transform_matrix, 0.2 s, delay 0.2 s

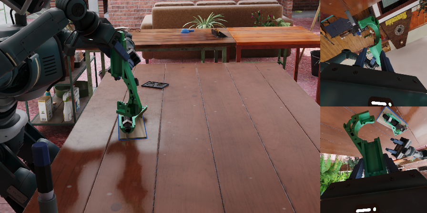R 396 -284 333, 44 54 -71, -77 64 0, 56. L 396 -156 248, 8 -100 0, 80 7 60, 38. Base. Camera 552 -1442 591, -3 94 -34, 100 2 -2
right matrix: -0.456 -0.772 0.442 0.396 -0.550 0.635 0.543 -0.284 -0.700 0.004 -0.714 0.333; gripper: 0.056
left matrix: 0.596 0.799 0.083 0.396 0.049 0.067 -0.997 -0.156 -0.802 0.598 0.001 0.248; gripper: 0.038
base: 0.000 0.000 0.000

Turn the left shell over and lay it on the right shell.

right matrix: -0.265 -0.927 0.264 0.381 -0.660 0.375 0.651 -0.263 -0.702 -0.002 -0.712 0.334; gripper: 0.046
left matrix: 0.595 0.799 0.084 0.396 0.049 0.068 -0.996 -0.156 -0.802 0.597 0.001 0.248
